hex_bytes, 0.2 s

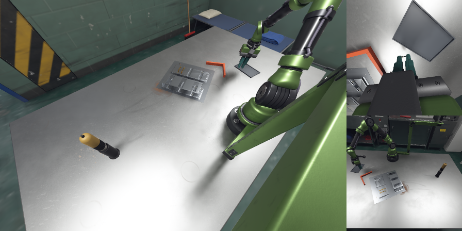R 456 483 692, -1 100 0, 97 0 -26, 11. Camera 531, 0 85 52, 100 0 0

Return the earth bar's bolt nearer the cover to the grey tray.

89B9D68A07EE7FE7D7E83
